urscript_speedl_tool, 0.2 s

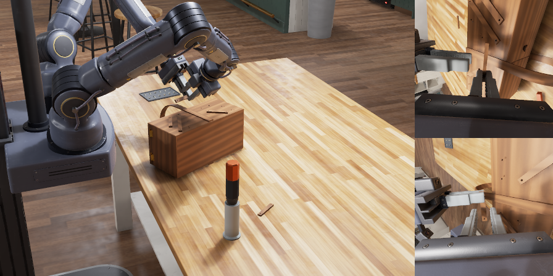R -64 687 1747, -50 71 50, 50 70 -50, 23. L -69 708 1788, 50 71 -49, -50 70 50, 5. Base. Camera 1673, 0 44 90, 100 1 0

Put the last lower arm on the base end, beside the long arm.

speedl(in_tool([0.010, -0.007, 0.082, 0.00, 0.00, 0.00]), a=5) # right
rq_move(201) # right
speedl(in_tool([0.000, 0.000, 0.000, 0.00, 0.00, 0.00]), a=5) # left
rq_move(255) # left
set_base([0.000, 0.000, 0.00])
